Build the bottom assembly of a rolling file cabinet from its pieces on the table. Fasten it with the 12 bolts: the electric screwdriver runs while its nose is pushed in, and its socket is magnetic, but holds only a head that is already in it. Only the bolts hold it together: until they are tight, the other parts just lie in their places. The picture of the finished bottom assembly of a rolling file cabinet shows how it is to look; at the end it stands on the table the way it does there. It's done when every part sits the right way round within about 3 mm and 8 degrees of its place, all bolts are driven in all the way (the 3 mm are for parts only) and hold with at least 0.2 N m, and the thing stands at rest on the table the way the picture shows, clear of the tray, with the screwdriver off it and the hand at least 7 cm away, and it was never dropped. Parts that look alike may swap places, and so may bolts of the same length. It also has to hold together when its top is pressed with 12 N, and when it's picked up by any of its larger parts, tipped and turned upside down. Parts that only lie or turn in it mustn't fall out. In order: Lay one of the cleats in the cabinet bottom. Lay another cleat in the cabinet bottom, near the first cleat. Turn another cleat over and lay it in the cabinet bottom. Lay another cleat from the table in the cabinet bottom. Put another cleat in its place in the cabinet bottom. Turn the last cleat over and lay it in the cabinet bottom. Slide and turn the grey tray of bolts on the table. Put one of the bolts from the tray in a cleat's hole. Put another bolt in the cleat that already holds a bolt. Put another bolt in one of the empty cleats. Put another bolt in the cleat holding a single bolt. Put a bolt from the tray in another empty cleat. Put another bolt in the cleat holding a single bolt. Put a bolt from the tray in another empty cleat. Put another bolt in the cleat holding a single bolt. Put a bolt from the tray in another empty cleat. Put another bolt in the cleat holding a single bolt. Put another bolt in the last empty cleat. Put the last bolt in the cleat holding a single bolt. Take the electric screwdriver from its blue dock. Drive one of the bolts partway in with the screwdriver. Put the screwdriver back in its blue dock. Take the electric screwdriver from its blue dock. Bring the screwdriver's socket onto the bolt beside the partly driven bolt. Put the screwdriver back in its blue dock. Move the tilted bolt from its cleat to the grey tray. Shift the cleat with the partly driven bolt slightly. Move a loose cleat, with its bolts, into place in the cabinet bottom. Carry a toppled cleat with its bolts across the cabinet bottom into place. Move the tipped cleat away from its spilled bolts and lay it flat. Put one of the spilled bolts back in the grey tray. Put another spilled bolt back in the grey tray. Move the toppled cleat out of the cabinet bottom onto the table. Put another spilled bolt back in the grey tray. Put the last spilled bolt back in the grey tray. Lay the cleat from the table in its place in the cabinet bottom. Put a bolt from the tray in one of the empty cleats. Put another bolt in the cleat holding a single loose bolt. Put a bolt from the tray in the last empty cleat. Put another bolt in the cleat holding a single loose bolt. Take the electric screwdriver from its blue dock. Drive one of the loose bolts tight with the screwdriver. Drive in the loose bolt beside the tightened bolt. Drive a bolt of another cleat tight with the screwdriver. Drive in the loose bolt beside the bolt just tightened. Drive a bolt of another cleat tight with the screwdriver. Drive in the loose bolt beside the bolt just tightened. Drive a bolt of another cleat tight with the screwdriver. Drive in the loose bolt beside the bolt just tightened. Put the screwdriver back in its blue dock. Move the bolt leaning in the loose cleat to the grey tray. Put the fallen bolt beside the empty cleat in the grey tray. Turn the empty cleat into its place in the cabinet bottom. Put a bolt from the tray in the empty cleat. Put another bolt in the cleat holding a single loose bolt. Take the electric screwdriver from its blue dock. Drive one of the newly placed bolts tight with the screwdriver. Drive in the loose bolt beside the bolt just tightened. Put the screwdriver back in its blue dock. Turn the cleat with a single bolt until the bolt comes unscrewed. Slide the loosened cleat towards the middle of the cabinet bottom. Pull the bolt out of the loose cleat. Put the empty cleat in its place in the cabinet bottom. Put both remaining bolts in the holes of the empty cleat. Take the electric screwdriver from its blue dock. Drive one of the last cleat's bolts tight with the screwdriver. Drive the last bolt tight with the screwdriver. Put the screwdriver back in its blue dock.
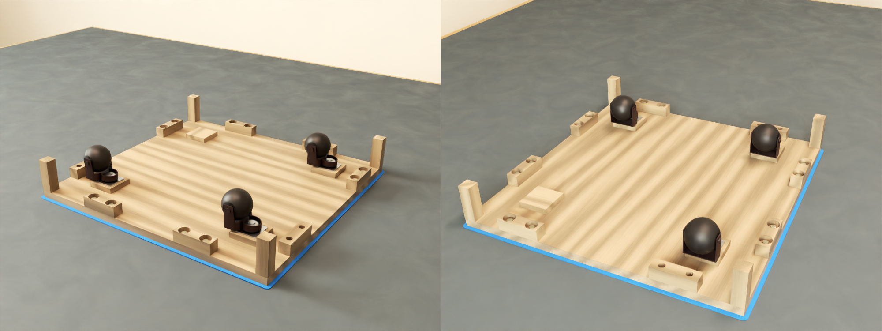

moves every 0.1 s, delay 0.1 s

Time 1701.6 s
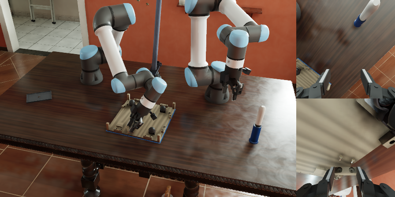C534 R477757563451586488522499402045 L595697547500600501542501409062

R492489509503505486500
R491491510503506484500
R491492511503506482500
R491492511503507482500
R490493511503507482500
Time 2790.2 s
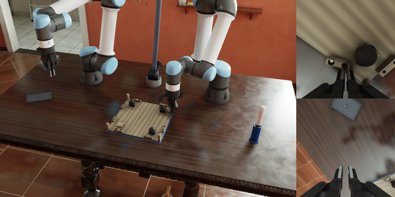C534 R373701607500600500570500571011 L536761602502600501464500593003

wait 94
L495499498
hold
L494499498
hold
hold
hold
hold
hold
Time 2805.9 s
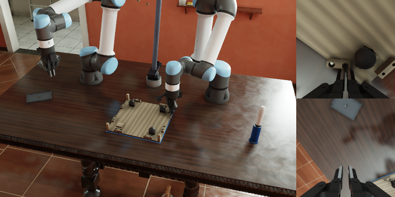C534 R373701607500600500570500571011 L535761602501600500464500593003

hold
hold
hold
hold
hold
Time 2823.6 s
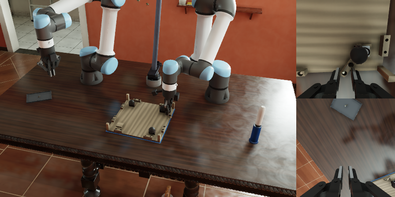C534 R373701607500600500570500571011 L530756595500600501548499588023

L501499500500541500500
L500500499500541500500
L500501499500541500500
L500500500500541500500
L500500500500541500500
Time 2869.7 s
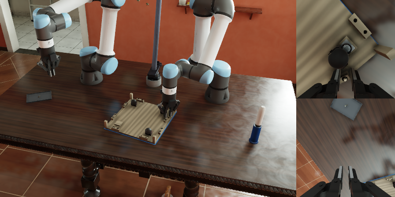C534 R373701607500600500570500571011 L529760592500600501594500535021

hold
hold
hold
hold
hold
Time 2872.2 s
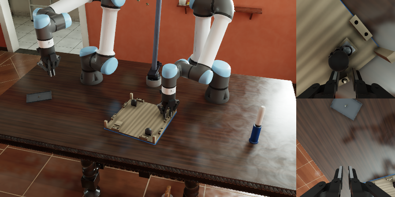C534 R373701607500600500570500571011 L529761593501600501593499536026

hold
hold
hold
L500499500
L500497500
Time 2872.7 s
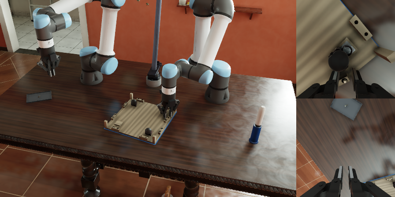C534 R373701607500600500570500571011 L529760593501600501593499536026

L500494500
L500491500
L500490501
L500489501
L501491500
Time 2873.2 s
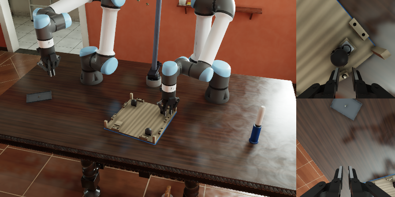C534 R373701607500600500570500571011 L529756593501600501593499536026

L501493499
hold
L500499500
hold
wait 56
L499500500500502500503
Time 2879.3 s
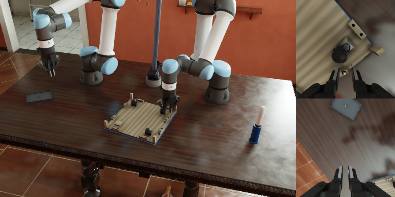C534 R373701607500600500570500571011 L529754593501600501593499536026

L499500499500504500500
L499501498500508500500
L499501496500513500496
L499501496500517500500
L500501496500518500500
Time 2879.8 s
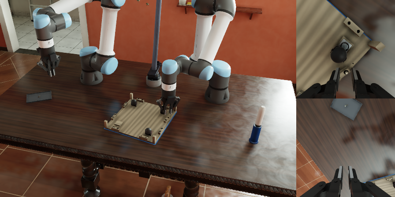C534 R373701607500600500570500571011 L529754592501600501598499518025

L500502496500518500500
L500502496500517500500
L499501496500517500500
L499501496500518500500
L499501495500518500500
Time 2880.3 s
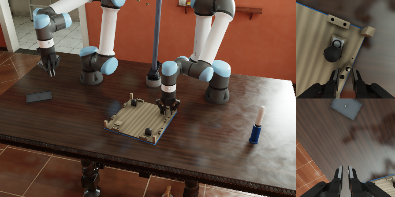C534 R373701607500600500570500571011 L528755589501600501599499484025

L499501495500518500500
L499501496500518500500
L499501496499517500500
L499501496499515500500
L499501497500511500500
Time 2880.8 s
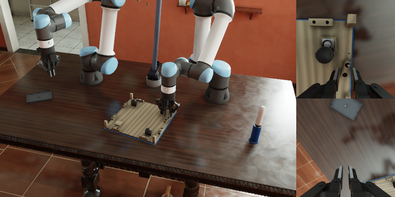C534 R373701607500600500570500571011 L528756587501600500589499454025

L499501498500507500500
hold
hold
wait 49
L501502500
L501505500
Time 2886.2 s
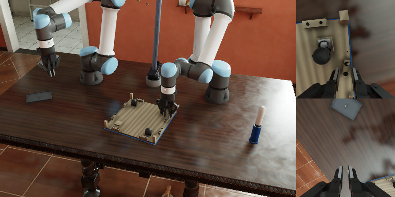C534 R373701607500600500570500571011 L528756587501600500586499448025

L501508500
L500509500
L500508500
L500506501
L500503500
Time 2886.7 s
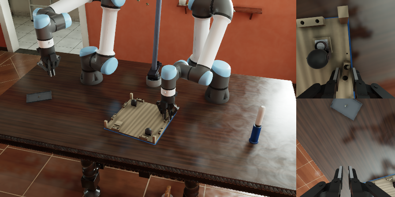C534 R373701607500600500570500571011 L528760587501600500586499448025

L500501500
hold
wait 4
L501500500500499500495
L501500500500495500500
L500500500500493501500
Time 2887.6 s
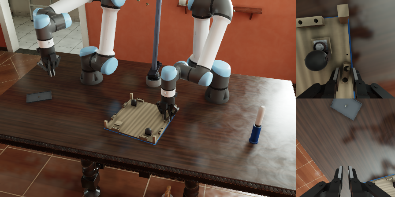C534 R373701607500600500570500571011 L528760587501600500586499450020

L500500500500492501500
L500500499500492500500
L500500499500492500500
L500500500500491500500
L500500500500489500500
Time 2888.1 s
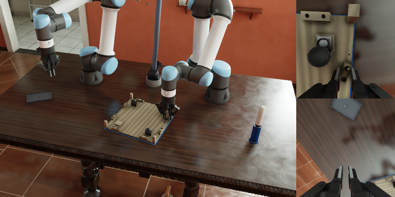C534 R373701607500600500570500571011 L528760587500600500593500463020

L500500499500489500500
L501500499500490500500
L501499499500491500500
L501499499500491499500
L502499499500490499494
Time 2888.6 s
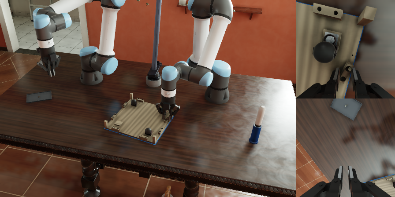C534 R373701607500600500570500571011 L528761586500600500598500480025

L502499499500490500500
L502499499500489500500
L502499499499489499490
L502499499499488499500
L503499499500488500500
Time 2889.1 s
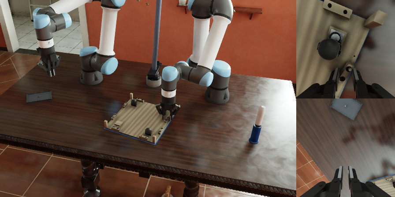C534 R373701607500600500570500571011 L528761586500600500600500494027

L503499498500488500500
L503500498500488499500
L503500498500488499500
L503500498500488499500
L503500498499488499500
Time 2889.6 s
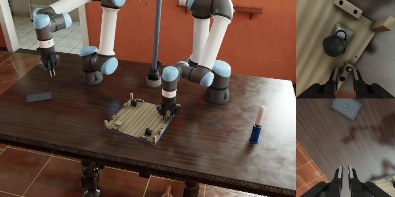C534 R373701607500600500570500571011 L529761586499600501599501511026

L503500499499488499500
L503500499499488499500
L503500499499488499500
L502500499500489499500
L502500499500489499504
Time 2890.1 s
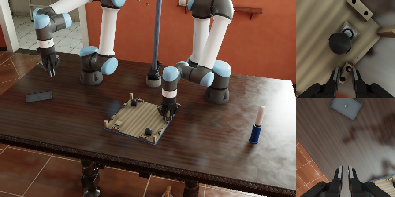C534 R373701607500600500570500571011 L529761586500600501596500528025

L502500499500489499500
L502500499499489500500
L502500499499491500500
hold
hold
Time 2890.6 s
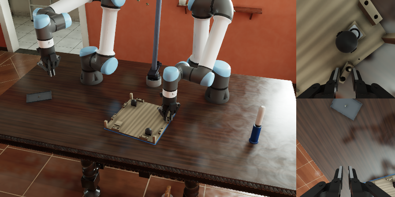C534 R373701607500600500570500571011 L530760585500600501591500541025

hold
hold
L501500500500499500504
hold
hold
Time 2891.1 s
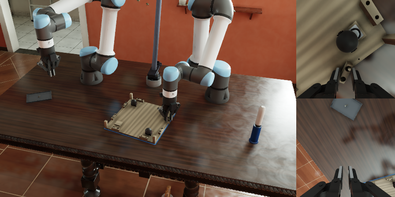C534 R373701607500600500570500571011 L530760585500600501591500542023

hold
hold
hold
hold
hold
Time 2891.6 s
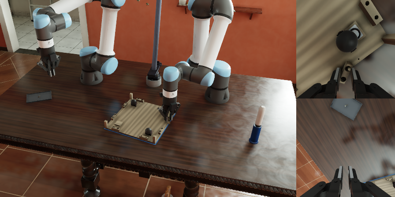C534 R373701607500600500570500571011 L530760585500600501591499543022

hold
hold
hold
hold
hold
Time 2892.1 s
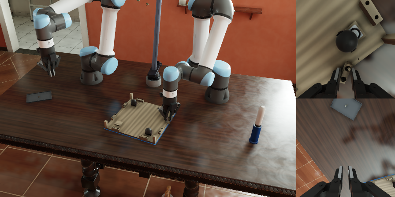C534 R373701607500600500570500571011 L530760585500600501591500542022

hold
L500500499500499499508
hold
hold
L500500500
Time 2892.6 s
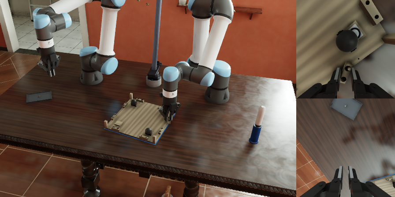C534 R373701607500600500570500571011 L530760585501600501590499543021

hold
hold
hold
hold
hold
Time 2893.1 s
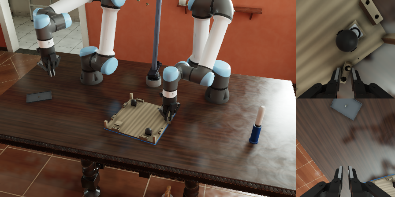C534 R373701607500600500570500571011 L530760585501600500590499543021

hold
L499500500500500500500
hold
hold
hold
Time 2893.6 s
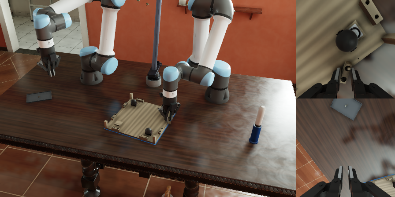C534 R373701607500600500570500571011 L530760585501600501590499543021

hold
hold
hold
hold
L499500500500500500515
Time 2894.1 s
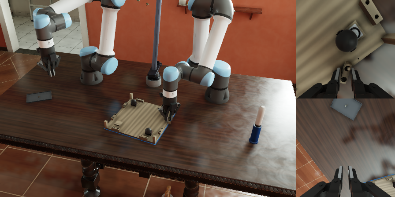C534 R373701607500600500570500571011 L530761585501600501590499543020

hold
L500500500500500500492
hold
hold
hold
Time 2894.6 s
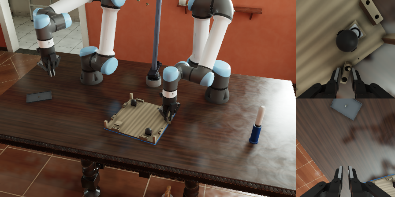C534 R373701607500600500570500571011 L530760585501600501590499543020

hold
hold
hold
hold
hold
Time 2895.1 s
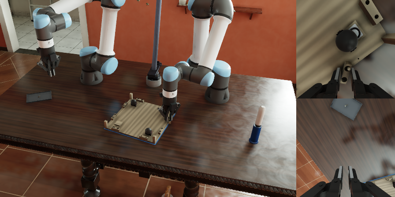C534 R373701607500600500570500571011 L530761585501600501590499543020

hold
hold
hold
hold
hold
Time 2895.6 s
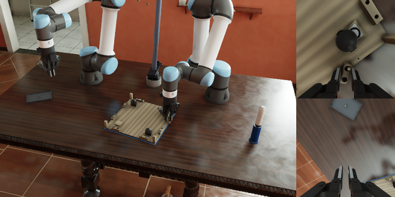C534 R373701607500600500570500571011 L530761585501600501590499543021

hold
hold
hold
L500500500
hold
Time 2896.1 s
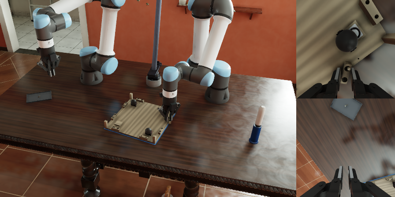C534 R373701607500600500570500571011 L530761585501600501590499543021

hold
hold
hold
hold
hold
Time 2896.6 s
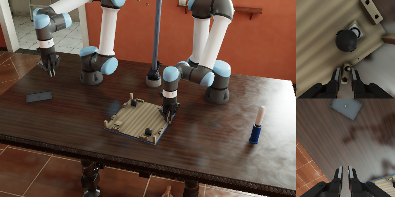C534 R373701607500600500570500571011 L530761585501600501590499543020

hold
hold
hold
hold
hold
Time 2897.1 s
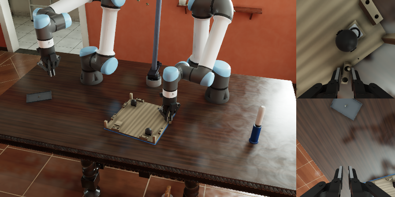C534 R373701607500600500570500571011 L530761585501600501590499543020

hold
hold
hold
hold
hold
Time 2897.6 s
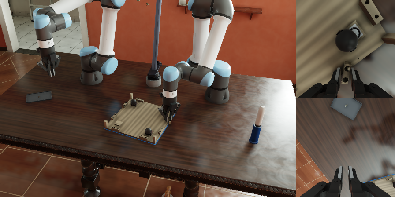C534 R373701607500600500570500571011 L530761585501600501590499543020

hold
hold
hold
hold
hold
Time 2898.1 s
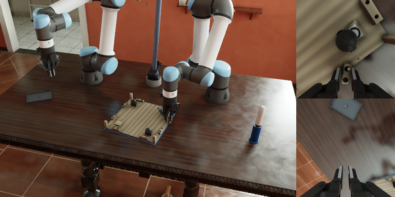C534 R373701607500600500570500571011 L530761585501600501590499543020

hold
hold
hold
hold
hold
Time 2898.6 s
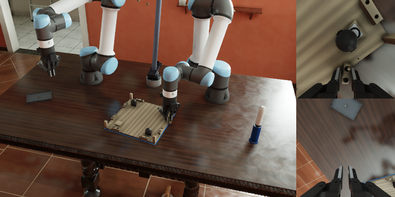C534 R373701607500600500570500571011 L530761585501600501590499543020

hold
hold
hold
hold
hold
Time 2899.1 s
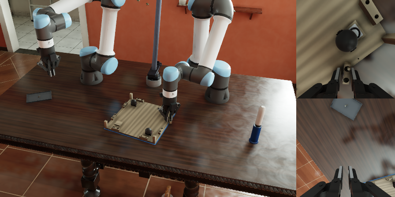C534 R373701607500600500570500571011 L530761585501600501590499543020

hold
hold
hold
hold
hold
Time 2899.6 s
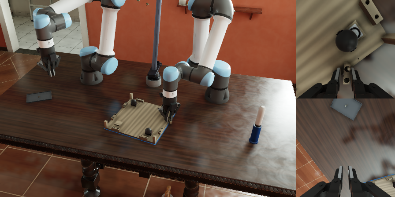C534 R373701607500600500570500571011 L530761585501600501590499543020

hold
hold
hold
hold
hold
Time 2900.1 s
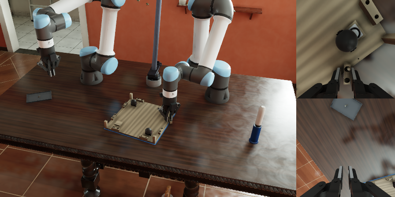C534 R373701607500600500570500571011 L530761585501600501590499543020

hold
hold
hold
hold
hold
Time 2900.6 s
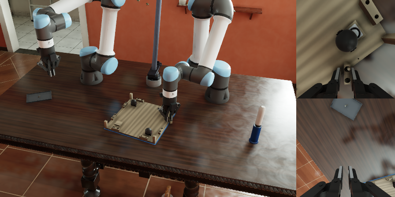C534 R373701607500600500570500571011 L530761585501600501590499543020

hold
hold
hold
hold
hold
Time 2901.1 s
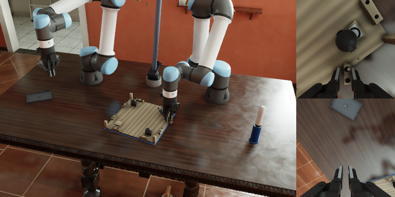C534 R373701607500600500570500571011 L530761585501600501590499543020

L500500500500499500500
L501500500500495500500
L501499500500493500500
L501499500500492500500
L500500500500491500500
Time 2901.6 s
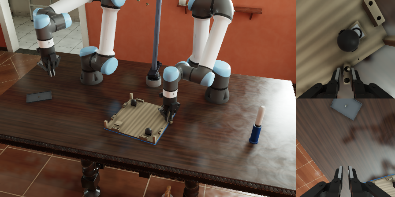C534 R373701607500600500570500571011 L530760585501600501587499550020

L500501500500491500500
L501500500500490500500
L501500500500491500500
L500500500500491500500
L500500500500491500500
